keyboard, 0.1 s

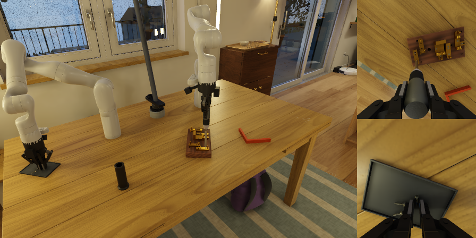R -653 659 802, -3 100 0, 99 3 11, 10. L 110 450 883, 1 100 -1, 29 1 96, 31. Camera 687, -1 48 88, 100 3 0

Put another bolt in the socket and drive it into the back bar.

L> x31
